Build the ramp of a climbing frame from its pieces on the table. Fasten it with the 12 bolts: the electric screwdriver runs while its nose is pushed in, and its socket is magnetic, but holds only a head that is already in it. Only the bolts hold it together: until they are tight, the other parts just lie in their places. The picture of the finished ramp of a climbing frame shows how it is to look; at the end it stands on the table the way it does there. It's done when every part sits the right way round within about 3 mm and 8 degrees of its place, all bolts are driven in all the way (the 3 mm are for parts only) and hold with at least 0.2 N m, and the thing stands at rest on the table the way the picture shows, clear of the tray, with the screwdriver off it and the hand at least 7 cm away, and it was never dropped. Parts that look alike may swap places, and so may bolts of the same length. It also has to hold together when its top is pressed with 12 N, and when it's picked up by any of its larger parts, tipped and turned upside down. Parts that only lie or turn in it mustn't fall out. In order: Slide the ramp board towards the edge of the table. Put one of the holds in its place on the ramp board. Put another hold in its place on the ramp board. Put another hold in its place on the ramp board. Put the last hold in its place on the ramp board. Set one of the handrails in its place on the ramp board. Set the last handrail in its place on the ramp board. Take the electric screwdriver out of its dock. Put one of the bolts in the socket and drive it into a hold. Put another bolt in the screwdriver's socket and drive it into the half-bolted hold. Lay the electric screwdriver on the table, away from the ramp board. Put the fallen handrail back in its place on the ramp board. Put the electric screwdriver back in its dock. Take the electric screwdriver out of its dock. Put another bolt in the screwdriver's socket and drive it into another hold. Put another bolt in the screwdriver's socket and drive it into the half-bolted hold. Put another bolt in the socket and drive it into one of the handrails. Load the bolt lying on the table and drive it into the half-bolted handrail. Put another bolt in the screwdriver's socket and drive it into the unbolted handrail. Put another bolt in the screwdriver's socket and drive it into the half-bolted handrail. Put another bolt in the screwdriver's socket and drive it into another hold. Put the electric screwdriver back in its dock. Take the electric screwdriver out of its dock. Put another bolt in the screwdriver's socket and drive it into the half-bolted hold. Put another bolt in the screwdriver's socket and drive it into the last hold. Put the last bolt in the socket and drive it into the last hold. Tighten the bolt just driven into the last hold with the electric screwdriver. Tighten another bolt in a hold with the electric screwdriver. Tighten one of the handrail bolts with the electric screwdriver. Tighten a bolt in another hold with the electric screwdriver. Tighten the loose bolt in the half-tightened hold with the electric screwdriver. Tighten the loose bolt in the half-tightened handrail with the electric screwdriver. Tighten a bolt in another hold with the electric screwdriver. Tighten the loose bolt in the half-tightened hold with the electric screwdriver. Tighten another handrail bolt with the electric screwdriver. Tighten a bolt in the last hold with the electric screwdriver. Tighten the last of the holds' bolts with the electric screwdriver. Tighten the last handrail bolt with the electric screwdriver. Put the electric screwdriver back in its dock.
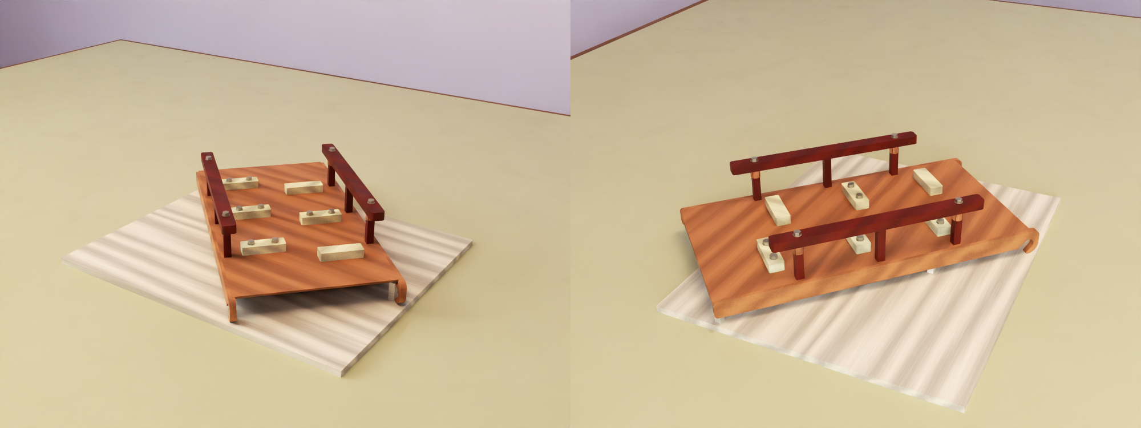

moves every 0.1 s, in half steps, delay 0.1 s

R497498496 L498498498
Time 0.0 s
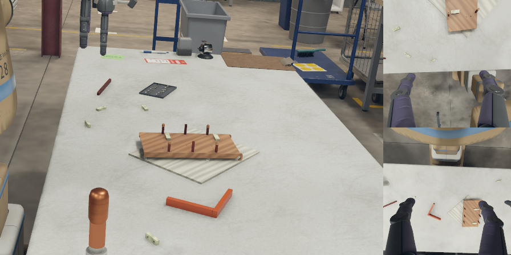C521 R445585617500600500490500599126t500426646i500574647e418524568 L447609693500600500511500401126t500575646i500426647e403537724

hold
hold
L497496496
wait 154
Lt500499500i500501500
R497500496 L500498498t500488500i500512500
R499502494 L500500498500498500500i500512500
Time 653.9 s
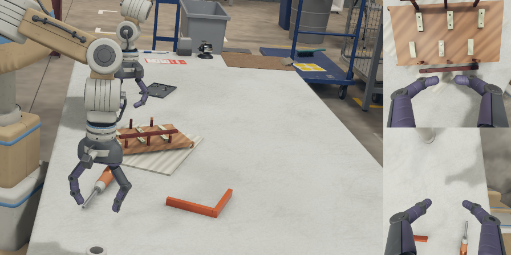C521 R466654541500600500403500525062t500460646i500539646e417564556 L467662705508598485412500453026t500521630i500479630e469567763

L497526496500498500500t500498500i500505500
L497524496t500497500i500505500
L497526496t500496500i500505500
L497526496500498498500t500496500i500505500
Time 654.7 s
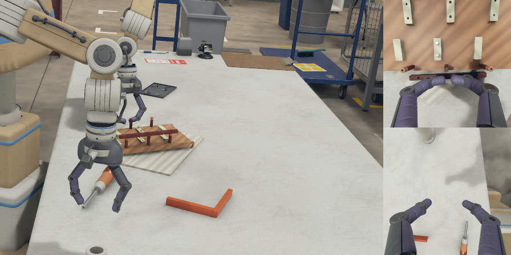C521 R466654541500600500403500525062t500460646i500539646e417564556 L467673703509598485412501452007t500514630i500490630e470575759

L498518498t500496500i500505500
L500518500t500496500
L500516500t500496500
L498512500t500495500
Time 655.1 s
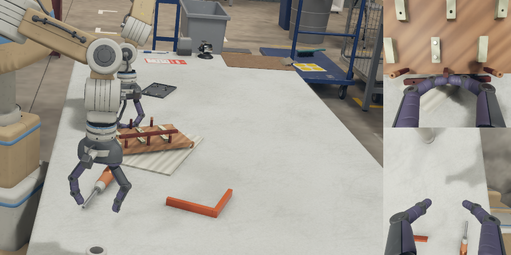C521 R466654541500600500403500525062t500460646i500539646e417564556 L467678703509598485413500451000t500509631i500495631e469578759

L498510502t500499498i500503498
L499508504t500497497i500508495
L497510505t500494495i500513492
L495510507t500492496i500514492
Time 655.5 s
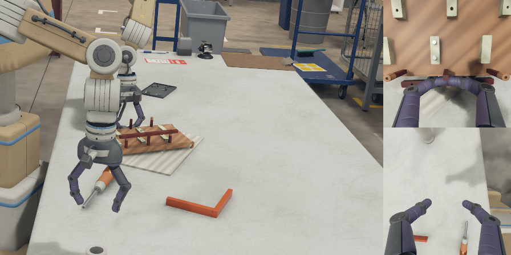C521 R466654541500600500403500525062t500460646i500539646e417564556 L467679702509598485413501451000t500508629i500496629e469580759

L494510511
L491510518
L486510525
L485510527
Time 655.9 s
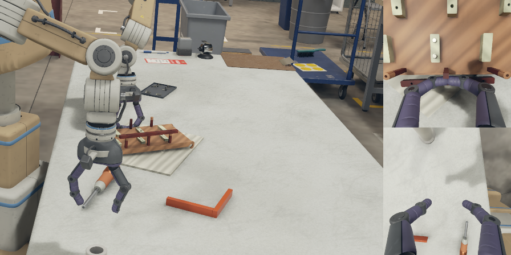C521 R466654541500600500403500525062t500460646i500539646e417564556 L467680704509598484413501451000t500507628i500496628e469580760

L484510525
L484510525
L484510525
L484510525
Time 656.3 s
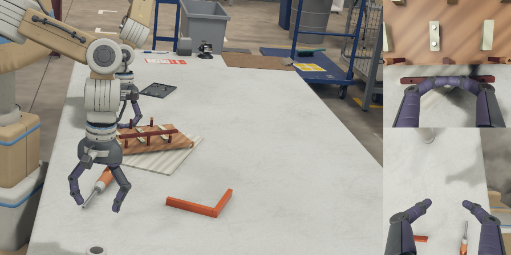C521 R466654541500600500403500525062t500460646i500539646e417564556 L465680707509598484413501451000t500507628i500496628e467580763

L484510525
L484510525
L484508525
L486508523
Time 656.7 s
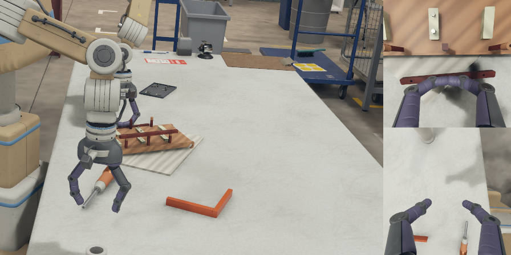C521 R466654541500600500403500525062t500460646i500539646e417564556 L463680711509598484413501451000t500507628i500496628e466580767

L491504516
L497494507
L500474498t500493496i500512493
L500444498t500501498i500501497
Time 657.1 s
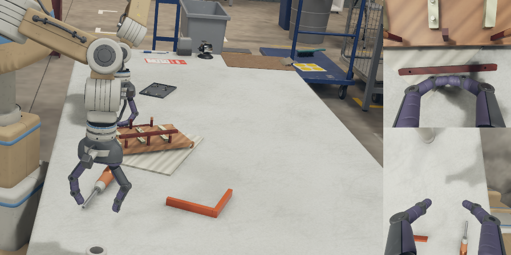C521 R466654541500600500403500525062t500460646i500539646e417564556 L461680713509598485413500451000t500507629i500496630e465580769

L496428503t500513502i500485501
L495438505t500519502i500480501e506454501
L495460505t500518503i500478502
L496482503
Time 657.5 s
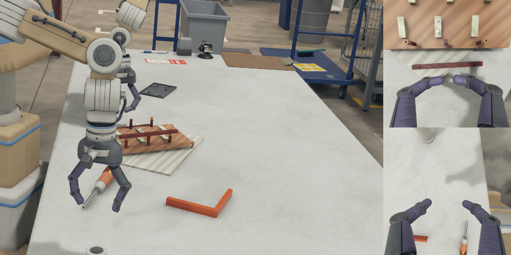C521 R466654541500600500403500525062t500460646i500539646e417564556 L461668713509598484413501451023t500522631i500483630e466572771

Lt500504500
L498498502
hold
Lt500500499
hold
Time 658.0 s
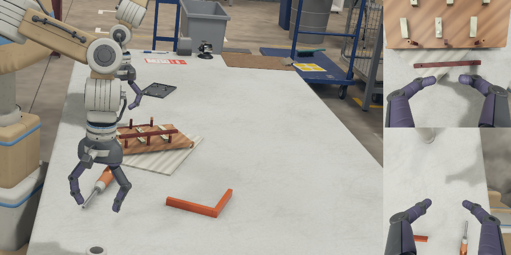C521 R466654541500600500403500525062t500460646i500539646e417564556 L461666714509598485413500451040t500529630i500472631e466570771

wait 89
L498498498t500494500i500505500
L500500498502500500500
L501504494i500505500
L504510489502500502500t500498500i500505500
L506512487505498503500t500498500i500505500
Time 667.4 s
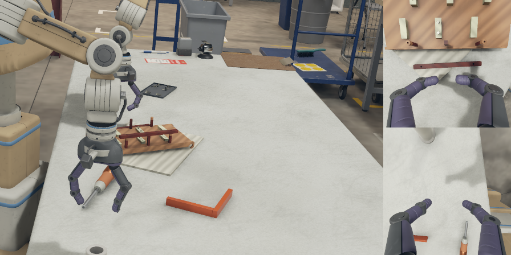C521 R466654541500600500403500525062t500460646i500539646e417564556 L461667713509599486413501451029t500523630i500477631e467571769

L508514486t500498500i500505500
L507512484504500501500t500497500i500505500
L507512484504500501500t500497500i500505500
L506512487505500503500t500496500i500505500
